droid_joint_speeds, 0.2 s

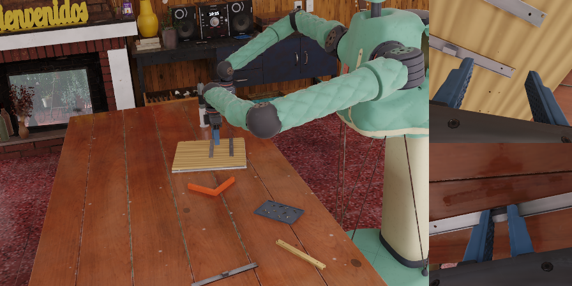R joints 27 95 -47 116 85 -69 15, 535 -639 817, 0 0 -100, 15 -99 0, 17. L joints 82 13 -93 98 -100 85 -96, 691 -172 851, 2 -1 -100, 3 100 -1, 60. Torso joints 630. Camera 1001 1741 1659, -14 -91 -39, -98 19 -8

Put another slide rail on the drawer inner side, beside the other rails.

[0.00, -0.02, 0.05, 0.35, -0.12, -0.09, -0.75, 0.91, -0.03, 0.39, 0.01, 0.35, -0.04, 0.01, 0.53, 0.45, 0.000]
